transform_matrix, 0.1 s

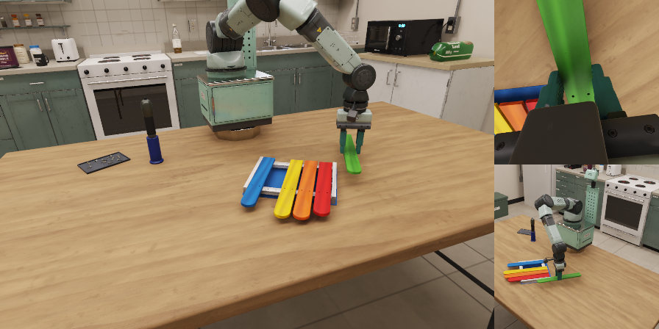R 441 238 55, 1 0 -100, 51 86 0, 37. Camera 1168 -337 431, -86 28 -43, 32 95 -4
matrix: -0.861 0.509 0.006 0.441 0.509 0.861 -0.001 0.238 -0.005 0.002 -1.000 0.055; gripper: 0.037

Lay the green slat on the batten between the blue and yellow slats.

matrix: -0.856 0.516 -0.003 0.451 0.516 0.856 0.002 0.196 0.004 0.001 -1.000 0.068; gripper: 0.000
